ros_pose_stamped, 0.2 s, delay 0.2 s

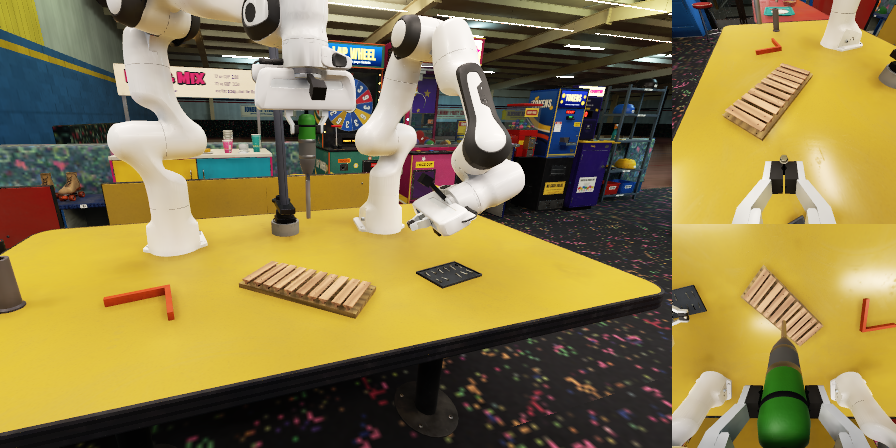R 460 -18 382, 0 0 -100, 0 -100 0, 36. L 463 249 151, -18 -89 -42, -98 20 0, 2. Camera 1155 -175 401, -91 29 -30, 30 95 1
right_pose: {position: {x: 0.4596, y: -0.0177, z: 0.3819}, orientation: {x: -1.000, y: -0.001, z: 0.000, w: 0.002}}
right_gripper: {position: 0.0361}
left_pose: {position: {x: 0.4631, y: 0.2490, z: 0.1508}, orientation: {x: 0.535, y: -0.653, z: 0.340, w: 0.415}}
left_gripper: {position: 0.0017}

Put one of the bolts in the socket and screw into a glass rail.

right_pose: {position: {x: 0.4598, y: -0.0179, z: 0.3830}, orientation: {x: -1.000, y: -0.001, z: 0.001, w: 0.002}}
right_gripper: {position: 0.0001}
left_pose: {position: {x: 0.4594, y: 0.2163, z: 0.1344}, orientation: {x: 0.526, y: -0.528, z: 0.470, w: 0.473}}
left_gripper: {position: 0.0000}
